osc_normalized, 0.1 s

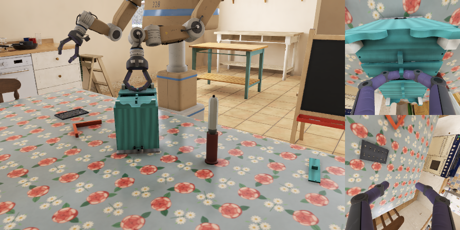R 551 -296 297, 66 5 -75, 73 18 66, 58, tips 0 -38 146, 0 37 147. L 540 222 188, 27 25 -93, -70 72 -1, 3, tips 0 8 130, 0 -12 130. Base. Camera 1337 1081 494, -72 -61 -33, -64 77 -1

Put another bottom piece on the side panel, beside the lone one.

[0.000, 0.000, 0.000, 0.000, 0.000, 0.000, 0.07, 0.000, 0.000, 0.000, 0.000, 0.000, 0.000, -0.001, 0.001, -0.011, 0.000, 0.000, 0.000, 1.00, 0.000, 0.000, 0.000, 0.000, 0.000, 0.000, 0.000, 0.000, 0.000]
